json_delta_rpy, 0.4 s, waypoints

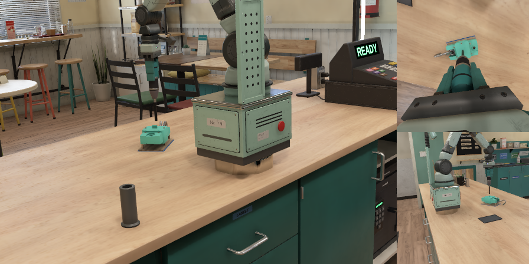R 416 6 268, 0 0 -100, -50 87 0, 36. Camera -1038 1251 552, 68 -69 -26, -72 -69 -5

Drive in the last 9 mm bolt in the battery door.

{"arm": {"position": {"x": 37.1, "y": 23.6, "z": -9.4}, "rotation": {"roll": 0.0, "pitch": -0.1, "yaw": 0.0}, "grip": 0.28}}
